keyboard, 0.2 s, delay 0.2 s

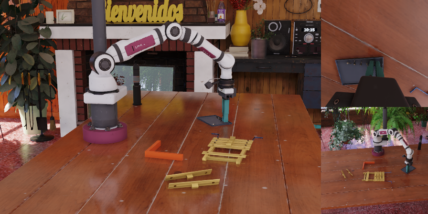R 270 495 1877, -1 100 0, 21 0 -98, 6. Camera 514, 0 23 97, 100 1 0

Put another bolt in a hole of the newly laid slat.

> a13 r2 s3 x1
